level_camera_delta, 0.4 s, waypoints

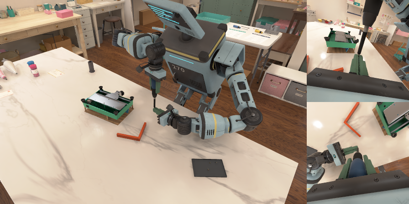R 11 580 877, -1 100 -1, -64 0 77, 34. L 17 714 868, -65 15 74, 75 0 66, 2. Base. Camera 827, 0 60 80, 100 -1 0

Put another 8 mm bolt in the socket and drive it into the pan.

R501505500500500500466 L500497501501500501499 B500500500
